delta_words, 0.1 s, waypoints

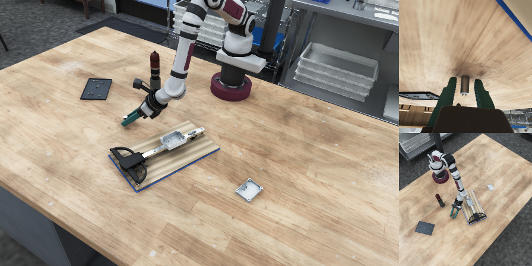R -200 669 818, -68 71 19, -28 0 -96, 30. Camera 1448, 5 66 75, 100 -8 0

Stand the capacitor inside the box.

R left 1 away 1 ccw 5
